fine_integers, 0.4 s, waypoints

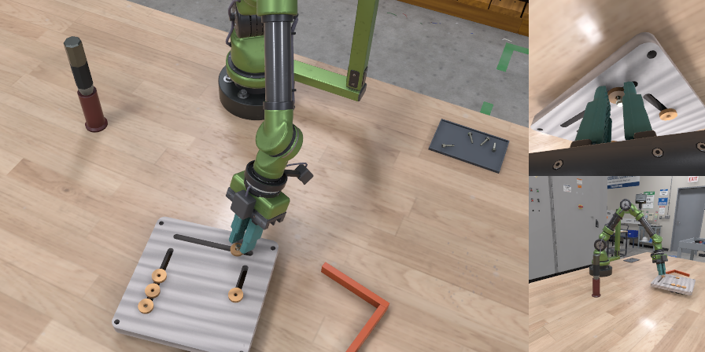R 399 174 59, 34 -14 -93, 34 94 -1, 18. Camera 917 466 957, -57 -28 -77, -44 90 1
39880,17403,5888,4786,27327,-1103,1819

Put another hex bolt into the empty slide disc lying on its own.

39842,17492,6209,4787,27327,-1099,1819
